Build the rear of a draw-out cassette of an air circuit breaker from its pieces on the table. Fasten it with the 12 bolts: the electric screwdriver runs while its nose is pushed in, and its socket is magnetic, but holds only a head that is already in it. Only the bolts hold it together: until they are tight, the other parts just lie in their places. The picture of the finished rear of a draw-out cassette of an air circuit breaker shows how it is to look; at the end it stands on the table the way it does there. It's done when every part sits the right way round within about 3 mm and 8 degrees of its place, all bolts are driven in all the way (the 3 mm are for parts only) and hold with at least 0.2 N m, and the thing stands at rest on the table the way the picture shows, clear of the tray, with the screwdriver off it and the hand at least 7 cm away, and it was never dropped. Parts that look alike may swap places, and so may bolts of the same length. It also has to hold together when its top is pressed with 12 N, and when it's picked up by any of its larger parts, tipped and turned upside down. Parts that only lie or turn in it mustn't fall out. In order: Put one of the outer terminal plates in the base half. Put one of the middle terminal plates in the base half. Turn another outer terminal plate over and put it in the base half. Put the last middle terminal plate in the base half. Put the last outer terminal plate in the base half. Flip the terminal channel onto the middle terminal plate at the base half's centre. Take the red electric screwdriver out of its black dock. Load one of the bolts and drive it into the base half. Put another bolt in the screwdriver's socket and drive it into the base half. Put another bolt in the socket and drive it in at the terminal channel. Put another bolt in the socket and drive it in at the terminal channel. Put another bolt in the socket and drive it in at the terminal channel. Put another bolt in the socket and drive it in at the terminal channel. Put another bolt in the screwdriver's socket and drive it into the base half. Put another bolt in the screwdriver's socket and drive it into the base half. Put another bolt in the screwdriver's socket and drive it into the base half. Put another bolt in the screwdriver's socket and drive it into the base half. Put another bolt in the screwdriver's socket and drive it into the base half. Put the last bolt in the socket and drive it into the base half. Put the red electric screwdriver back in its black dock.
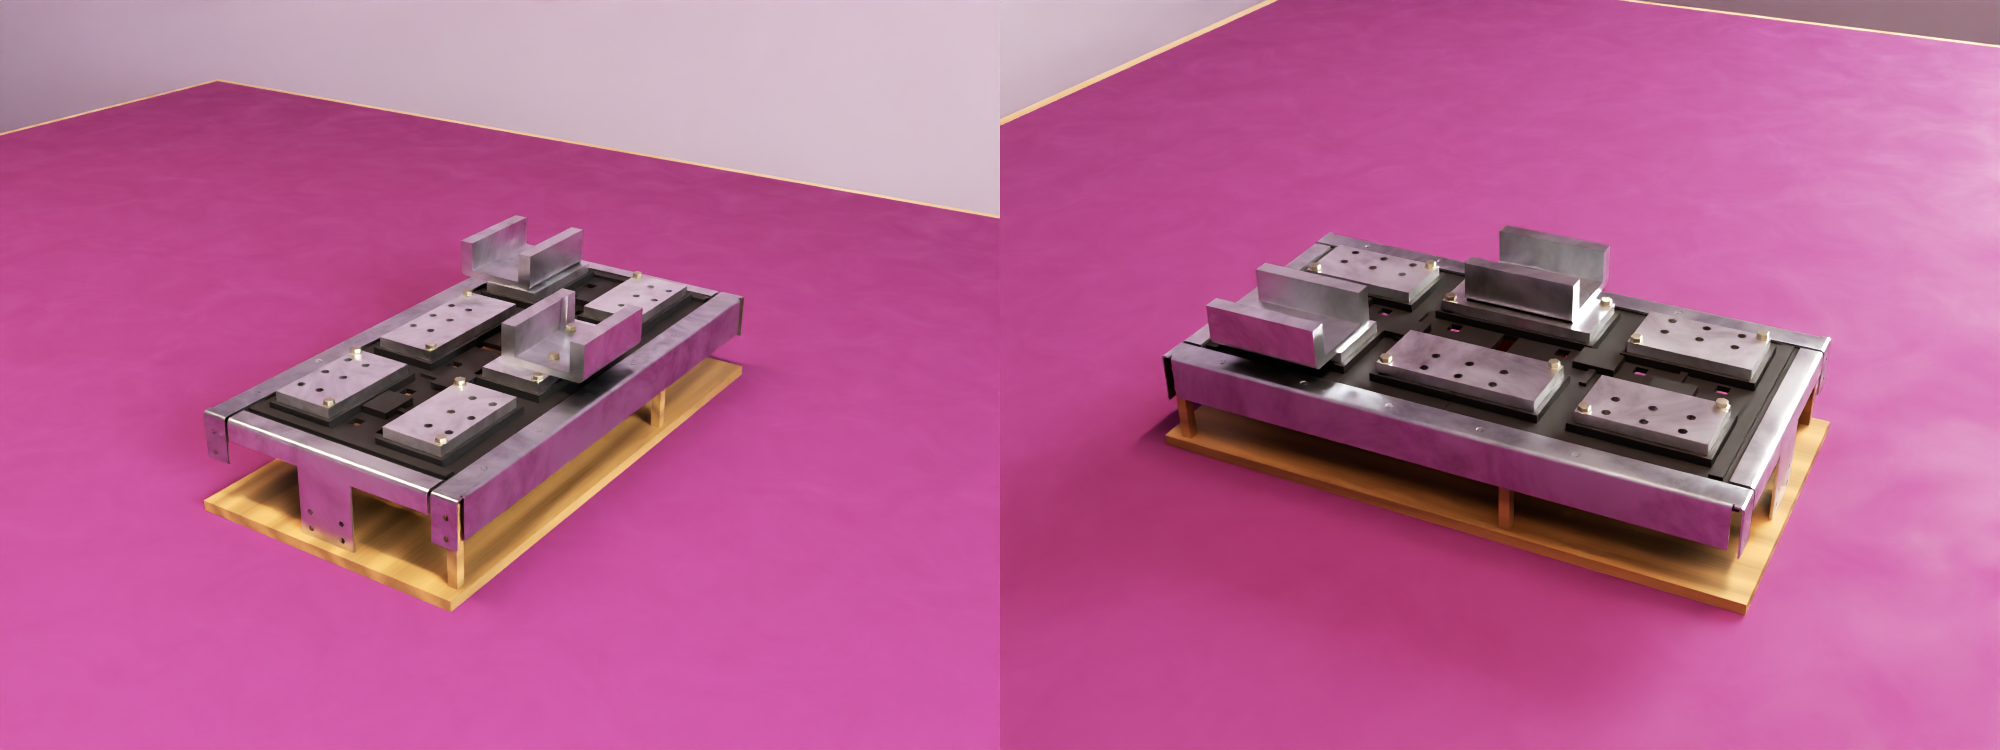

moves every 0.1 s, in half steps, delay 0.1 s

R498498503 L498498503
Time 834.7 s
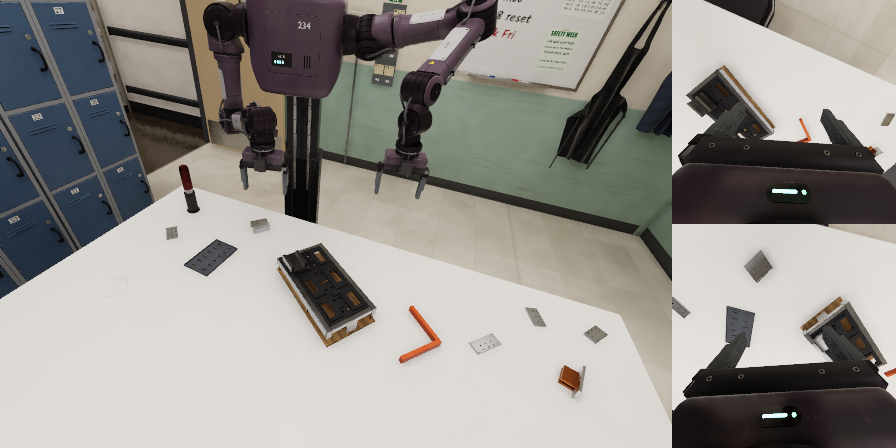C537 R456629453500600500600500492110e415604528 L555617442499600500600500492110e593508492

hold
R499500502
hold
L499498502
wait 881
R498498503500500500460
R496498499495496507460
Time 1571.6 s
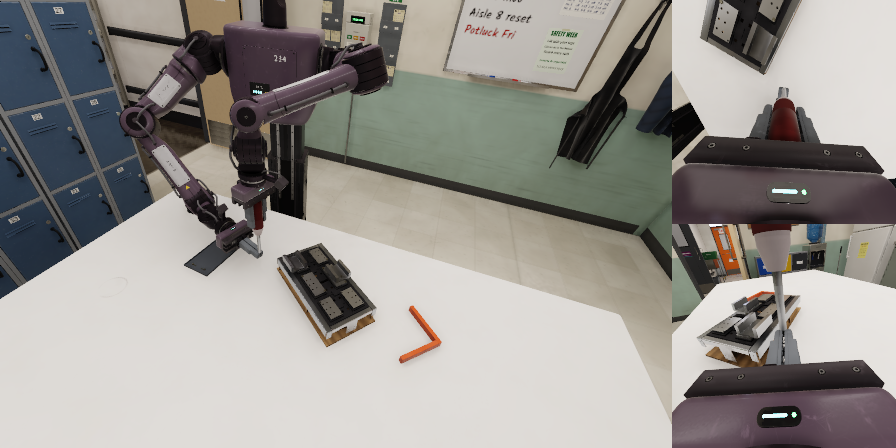C537 R457664417581517444443500418002e358596482 L457634417500600500447500415033e520536444

hold
R499500504
R487496513e496492502
R471496521499500504500 L502494504
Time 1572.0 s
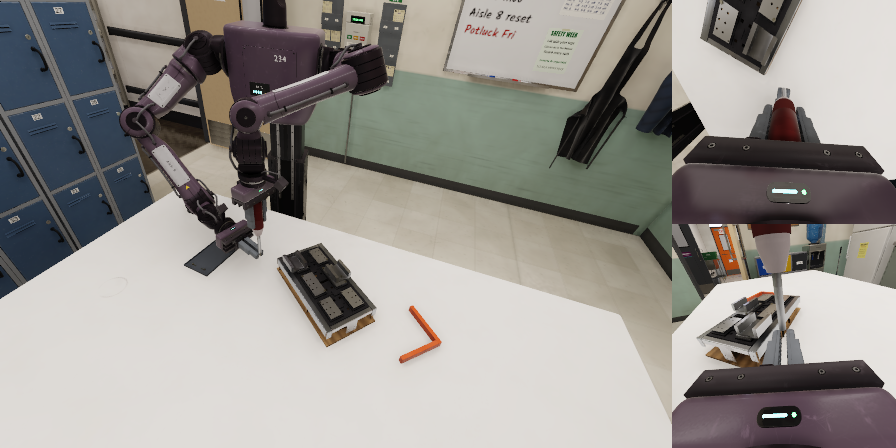C537 R457664417581516444443500418007e358596482 L457634417500600500447500415033e520536444

R456502518498496521500 L509482508500506500500
R447514514499492540500 L520472514500514500500
R445522506499488558500 L540472520500526500500
R444528500501484566500 L560478529500538500500
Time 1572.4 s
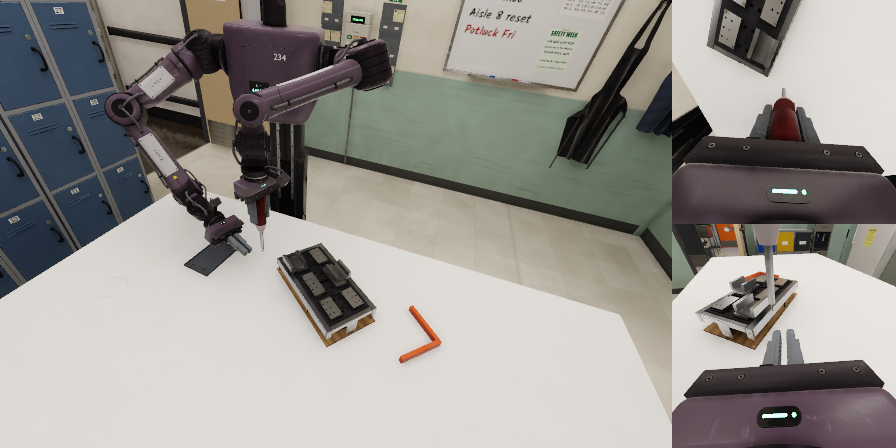C537 R446666420578534447448488416007e350587483 L460630418501600500441500419033e523534444

R441530498501478569500 L574484536500546500500
R440530500504474568500e495438472 L582490539500552500500
R440528500507470568500 L584498543500554500500
R438528502511466566500 L580506543500554500500e567490536
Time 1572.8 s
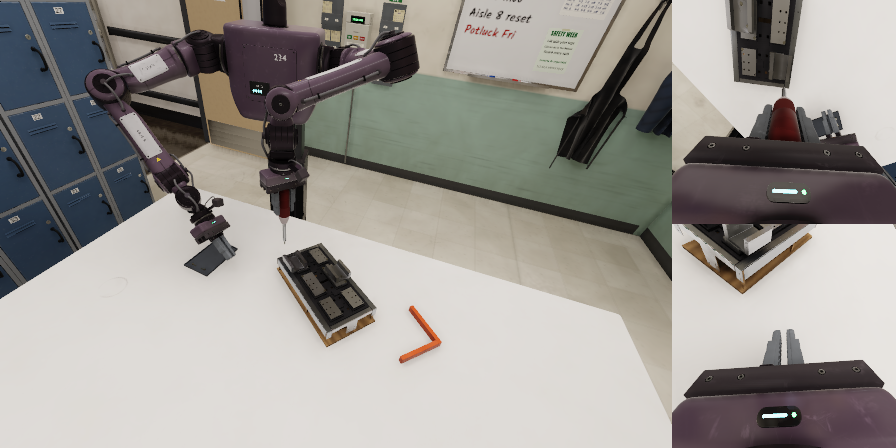C537 R432673420558571460475469408007e346571478 L477628426500600499415500447033e538529450

R434526501513464562500e538464456 L571520539500548500500
R434524501517462560500 L561532532501540498500
R437522500519462557500 L542538524501528498500
R442518499519466550500 L524536514500518500500
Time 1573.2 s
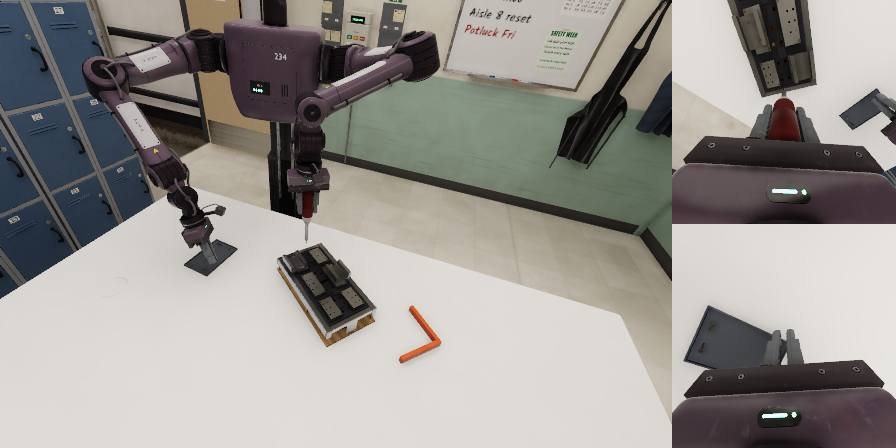C537 R418678420528594482516477404007e353562468 L491634433501600499402501478033e551529457

R454512500517472538500 L510526507500508500500
R466508501517478528500 L502516504
R476506503513484521500 L498506503
R486502503507490512500
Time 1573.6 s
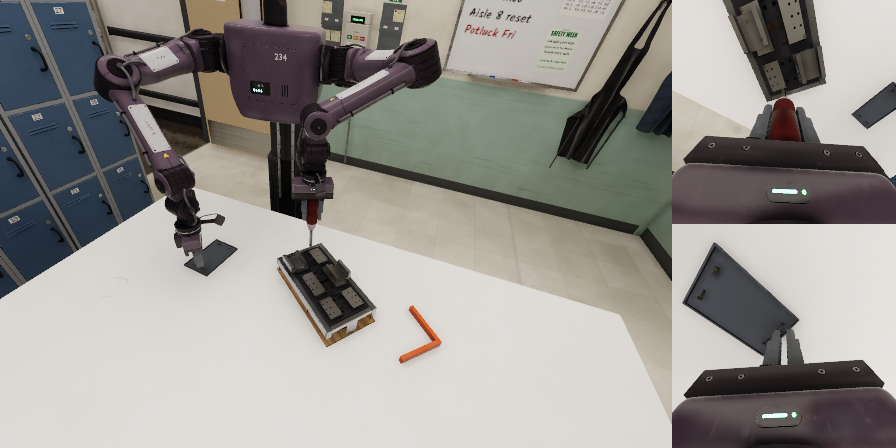C537 R408681419503600498539496408007e366558459 L494640434500600500401500484033e553532457

R493500503
hold
hold
hold
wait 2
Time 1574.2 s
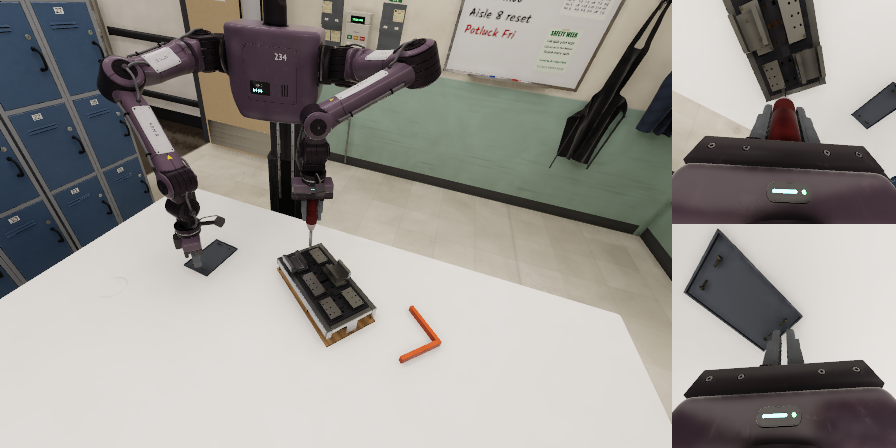C537 R407681420500600500542500409007e369558457 L494640434501600500401500483033e553532457

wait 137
R498502503500500500493 L501498503
R498512503 L500502500
R498518503 L498504499
R499518502 L497504501
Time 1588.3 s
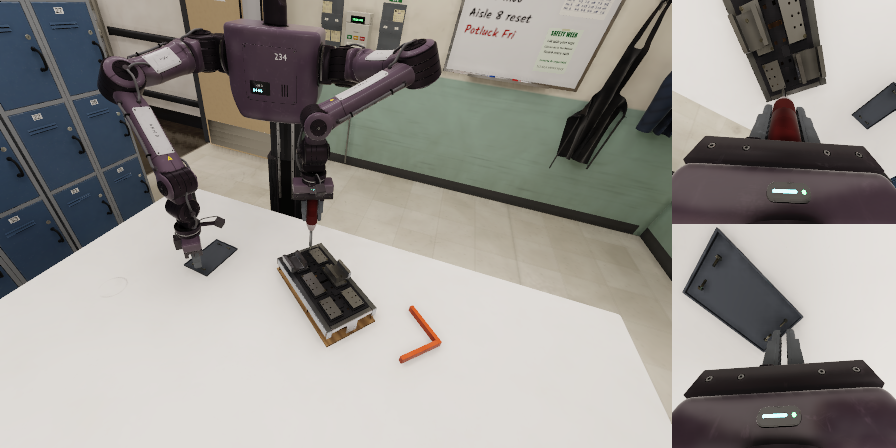C537 R407683420500600500542500409007e370559457 L494640434500600500401500483033e553533457

R499516502 L499504502
R498512503 L501504503
R499506504
R504502505 L501500503
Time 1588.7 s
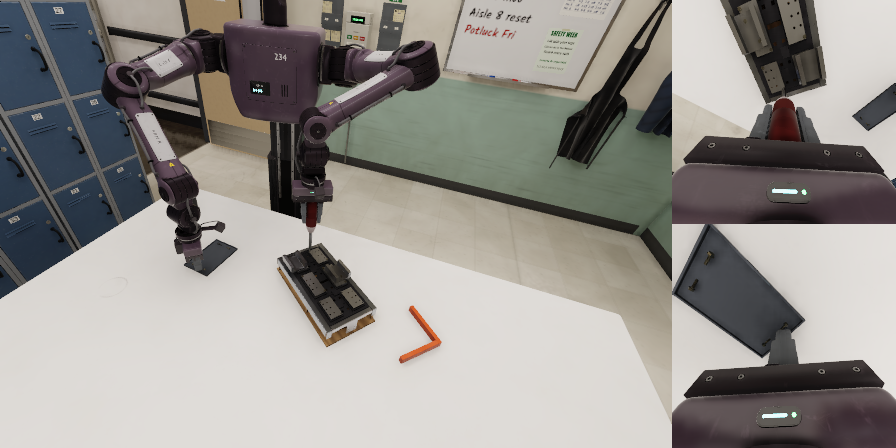C537 R406687420500600500542500409000e371562457 L493642434501600500401500484033e552533456

R507498505
R508498506
R508498506
R508498506 L499498504
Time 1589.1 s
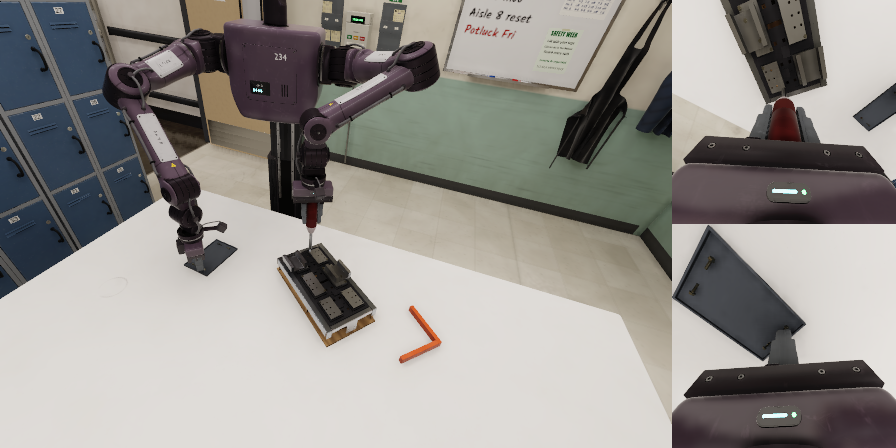C537 R408687420500600500542500409000e372562457 L494642434501600500401500484033e552534456

R508498506
R508498506 L498498503
R507498507 L497500501
R507498507 L500500500
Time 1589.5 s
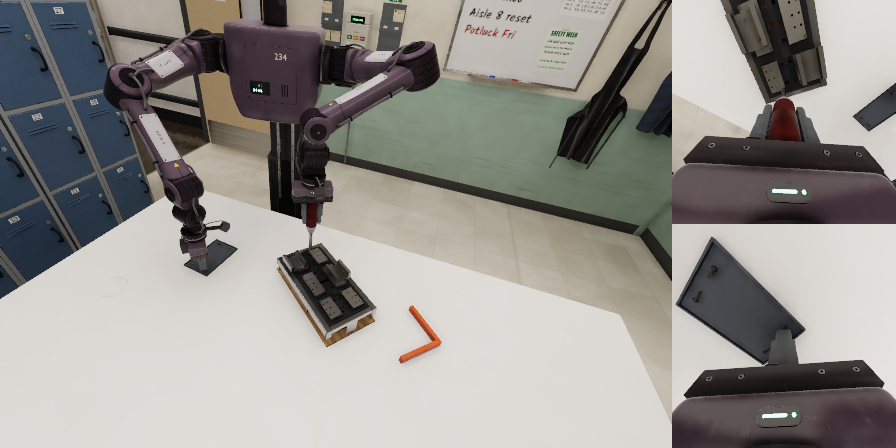C537 R410687421500600500542500409000e372562457 L494642434501600499401500483033e552534456

R507498505 Le504512501
R501498503 L502496504
R497494501499502502514 L501496506e504512501
R494488501499504502509 L499498504
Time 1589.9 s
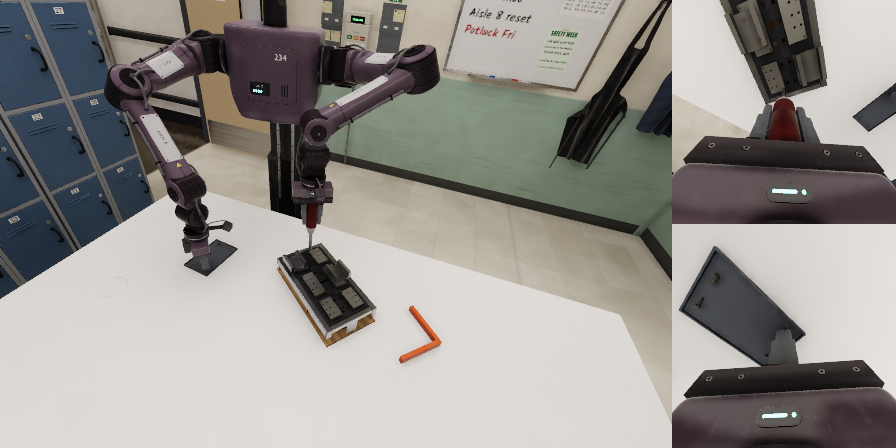C537 R411687422500600500542500409000e373562457 L494643434500600500401500483033e553535456

R496484502500510500500 L498500503
R498486503501520498500
R501490506500528500500
R501490506500532500500
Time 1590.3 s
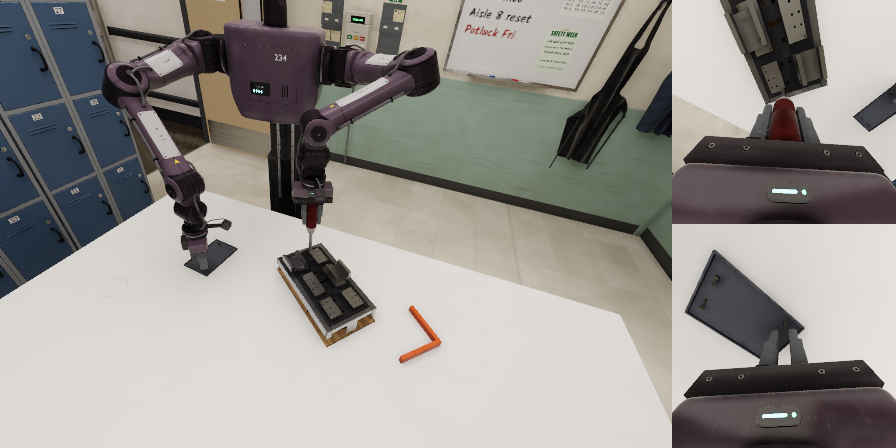C537 R410684422500600500534500406014e371561457 L494643434500600499401500483033e554537456

R501490506500532500500e487516508
R501492506500528500500e486522510
R498494506500518500500
R498496503500508500500
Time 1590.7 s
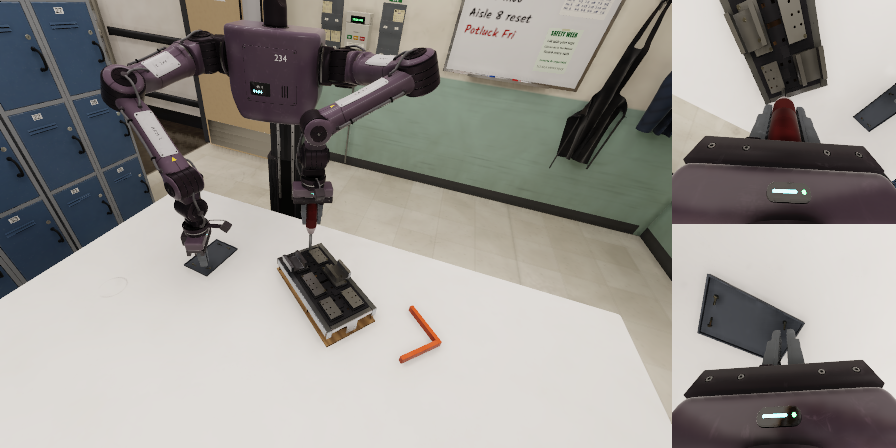C537 R411683422500600500511500401008e368564459 L494643434500600499401500483033e554537456

hold
hold
hold
hold
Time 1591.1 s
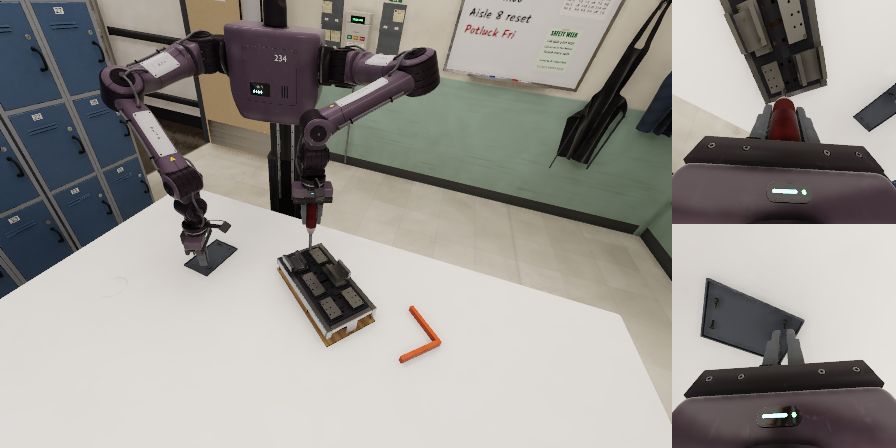C537 R410682423499600500507500400008e367564459 L493643434500600499401500483033e554537456

hold
hold
hold
hold
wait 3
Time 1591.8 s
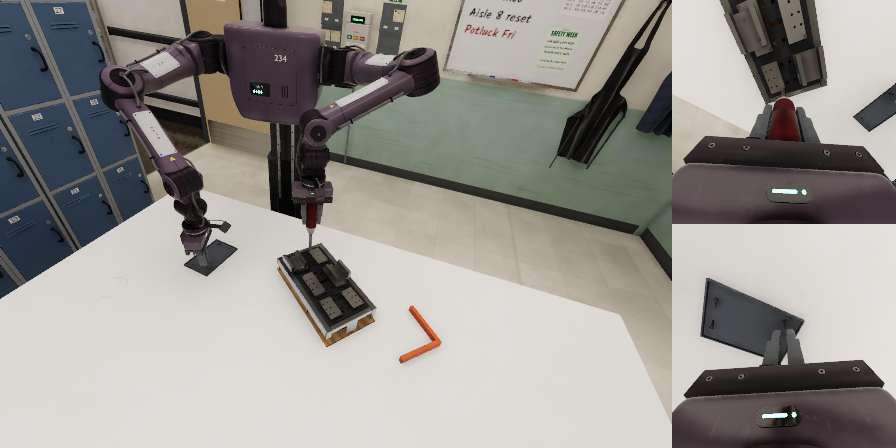C537 R411682422499600500507500400008e367564459 L493643434500600499401500483033e554537456

hold
hold
hold
hold
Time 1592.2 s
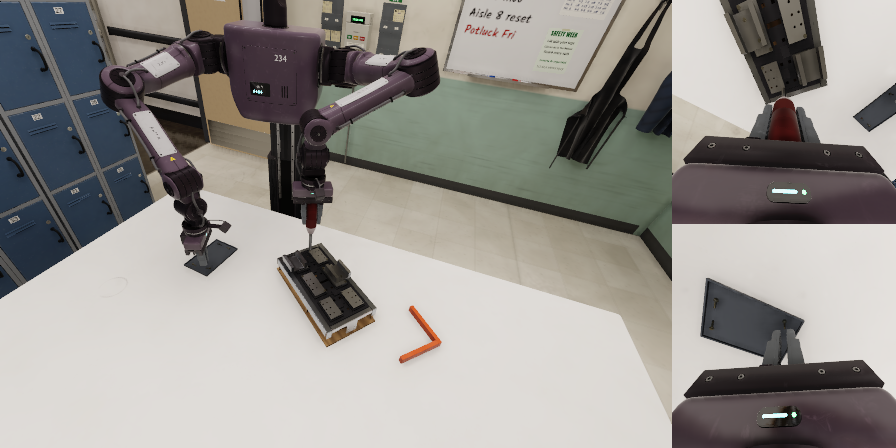C537 R411682422499600500507500400008e367564459 L493643434500600499401500483033e554537456

hold
hold
hold
hold
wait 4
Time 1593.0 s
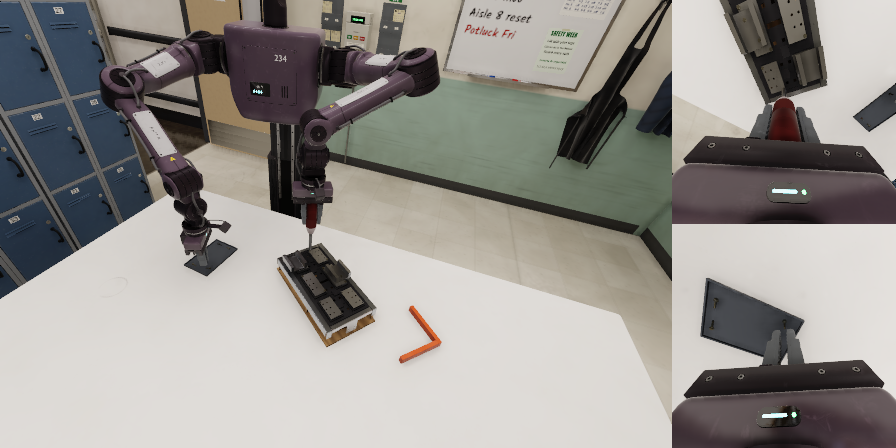C537 R411682422499600500507500400008e367564459 L493643434500600499401500483033e554537456

hold
hold
hold
hold
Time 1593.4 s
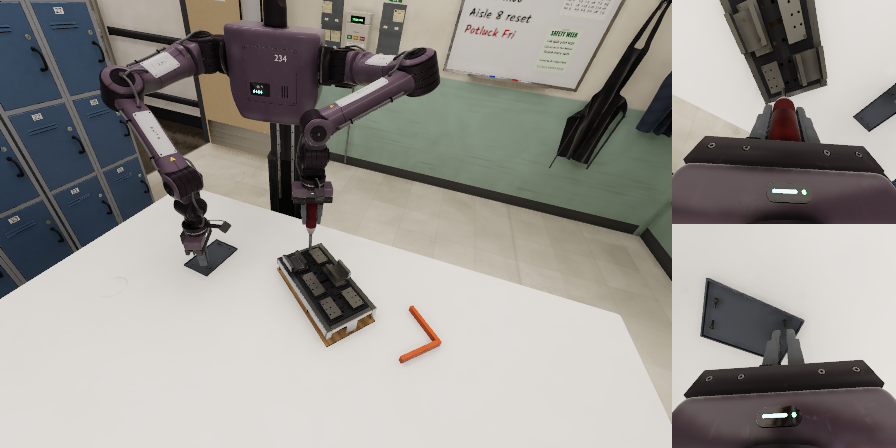C537 R411682422499600500507500400008e367564459 L493643434500600499401500483033e554537456

hold
hold
hold
hold
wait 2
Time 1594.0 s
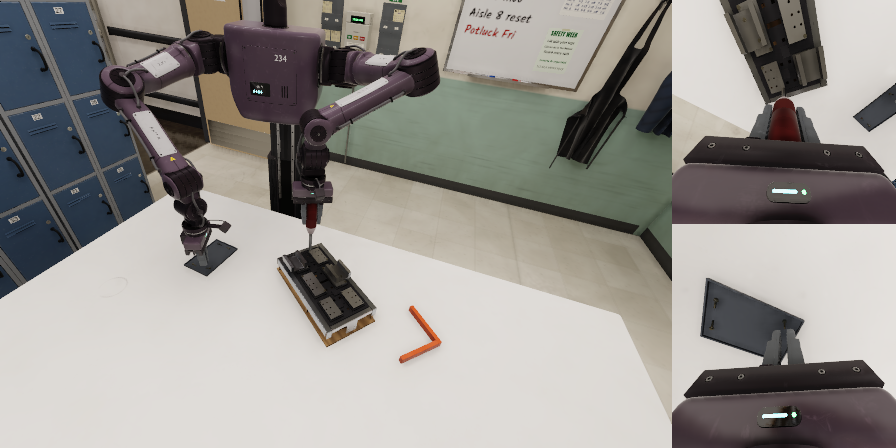C537 R411682422499600500507500400008e367564459 L493643434500600499401500483033e554537456

hold
hold
hold
hold
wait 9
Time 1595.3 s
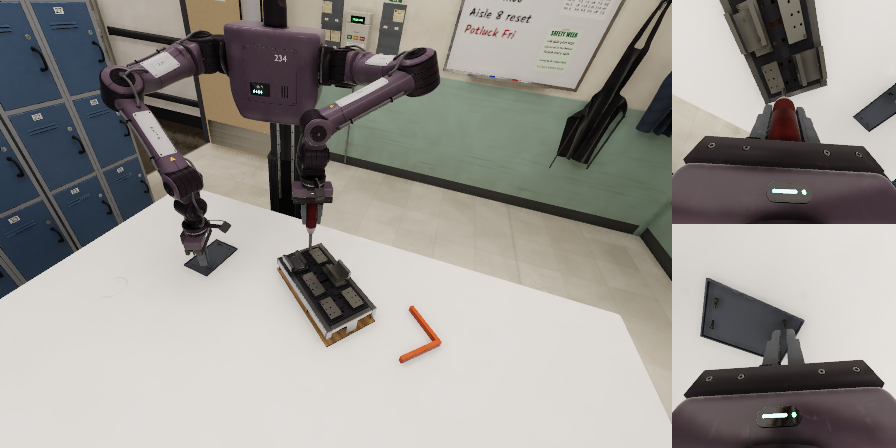C537 R411682422499600500507500400008e367564459 L493643434500600499401500483033e554537456

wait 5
R501502503500502500500 L501498503
R501508503500504500500
R501510503500506500500 L501498503
R499510502500506500500 L501498503
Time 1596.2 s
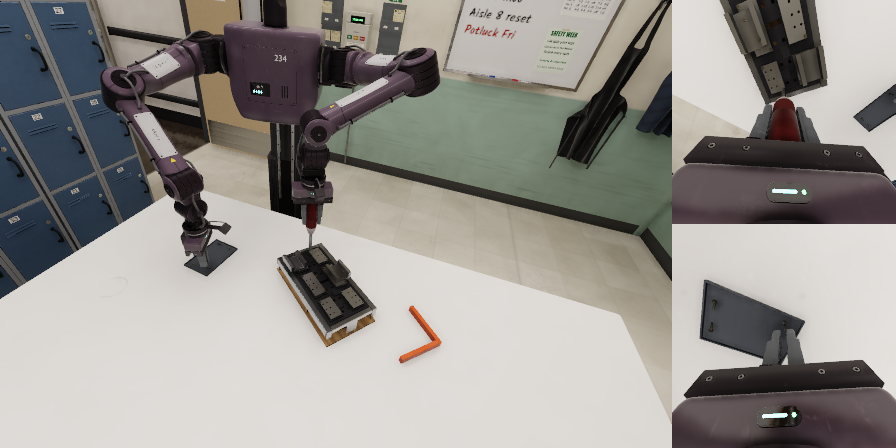C537 R411684423499600500505500400008e368565459 L494643434500600499401500484033e554537456

R499510502500504500500 L501500503
R501510503500504500500
R501510503 L499500502
R499508502 L499500502
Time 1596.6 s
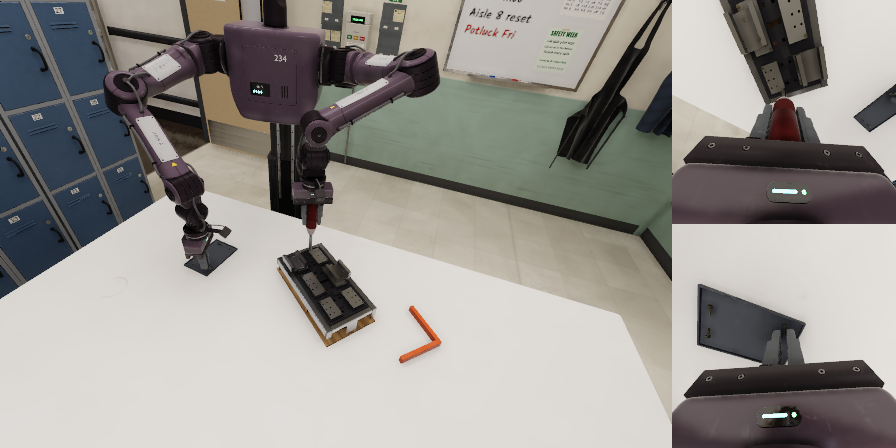C537 R411686423499600500501500400008e369567459 L494644434500600499401500483033e554537456

R499506502 L501500503
R499506502 L502498504
R498506503 L501498506
R499502504500500500492 L499498504
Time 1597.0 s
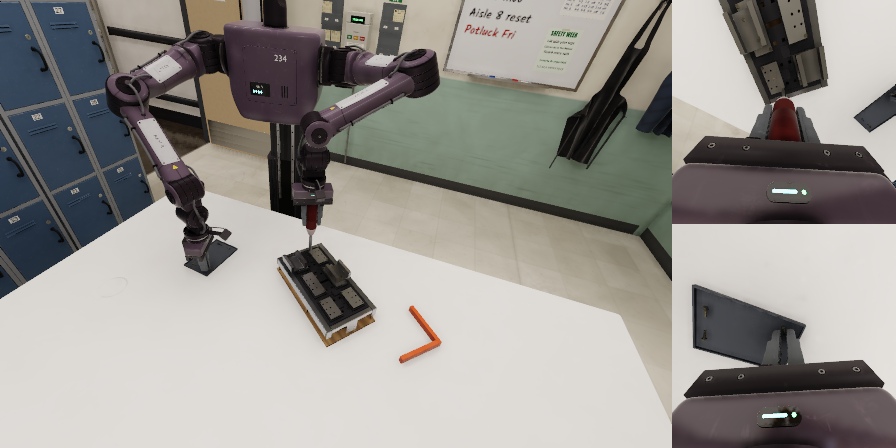C537 R410688422499600500501500400008e369568459 L494644434500600499401500484033e554537456

L498498503
L498500503
L501502506
L503506507
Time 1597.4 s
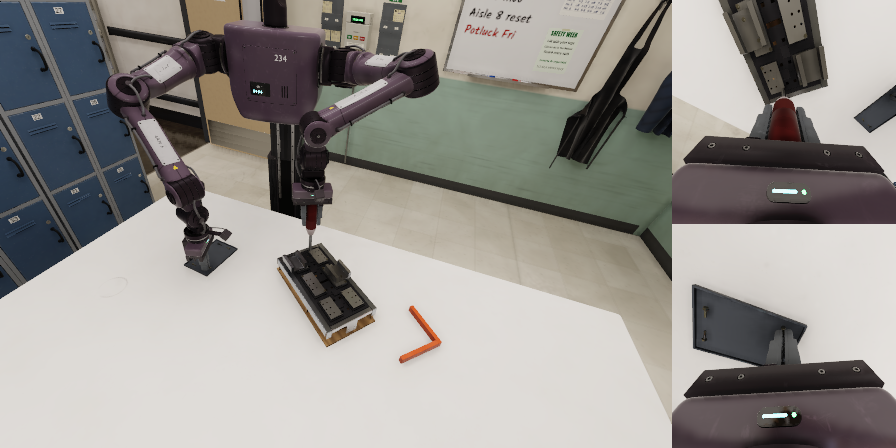C537 R411688423499600500501500400002e369568459 L493644434501600499401500483033e553537456

L503510507
L503510507
hold
hold
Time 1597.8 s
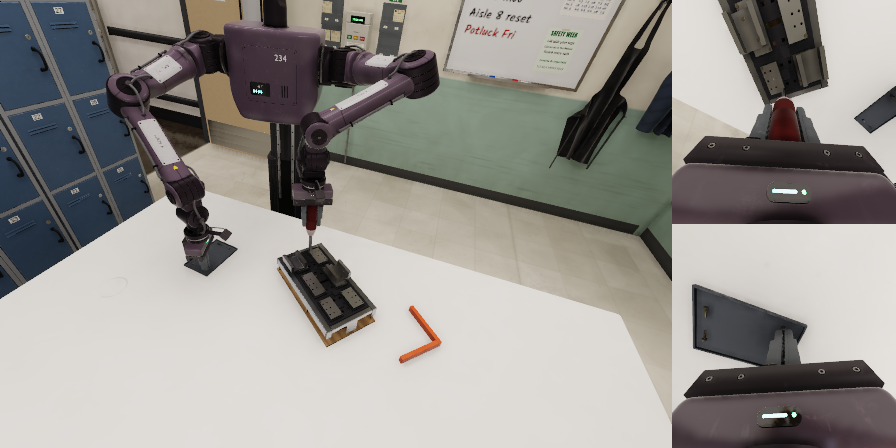C537 R411688423499600500501500400002e369568459 L494645434500600498401500483033e554538456

L503506507
hold
hold
hold
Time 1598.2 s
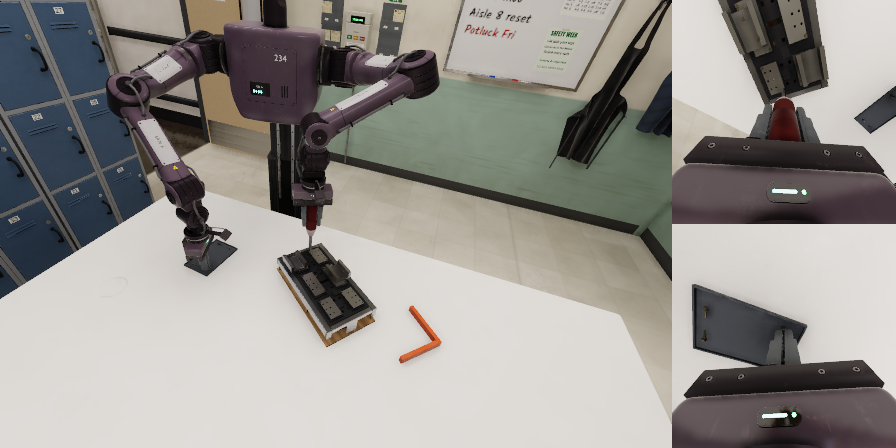C537 R411688423499600500501500400002e370568459 L494645434500600498401500483033e554538456

hold
hold
L503508507
hold
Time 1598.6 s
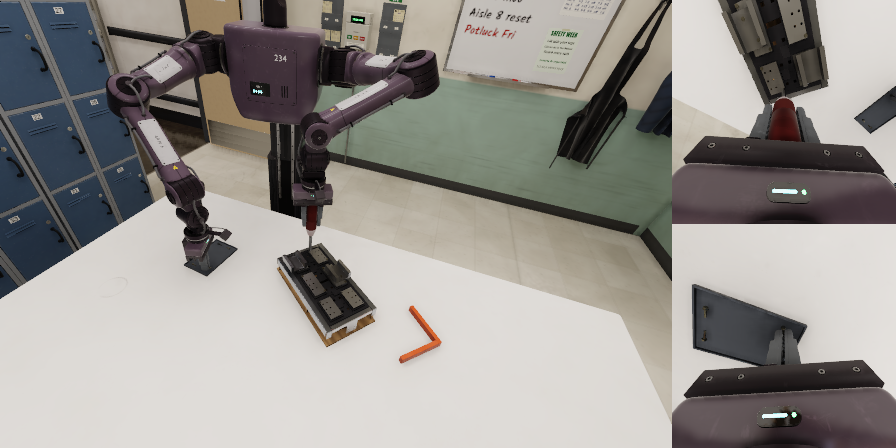C537 R411688423499600500501500400002e370568459 L494645434500600498401500483033e554538456

hold
hold
hold
hold
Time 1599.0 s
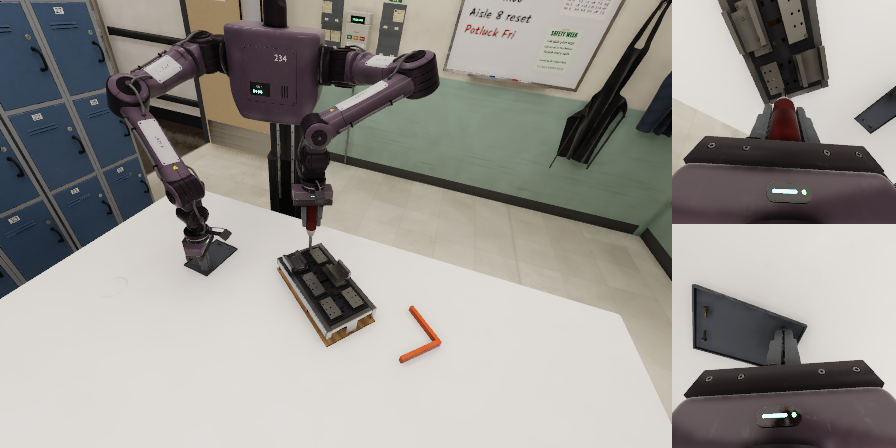C537 R411688423499600500501500400002e369568459 L494645434500600498401500483033e554538456

hold
hold
L503508507
hold
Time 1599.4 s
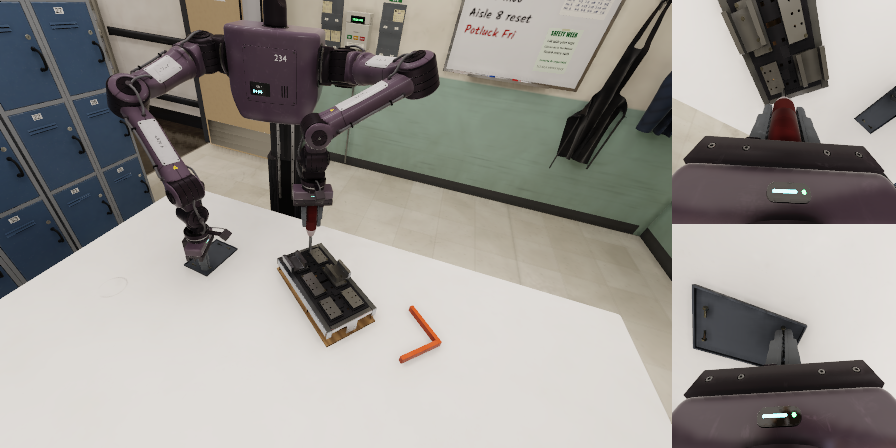C537 R411688423499600500501500400002e369568459 L494646434500600498401500483033e554538456

hold
hold
hold
hold
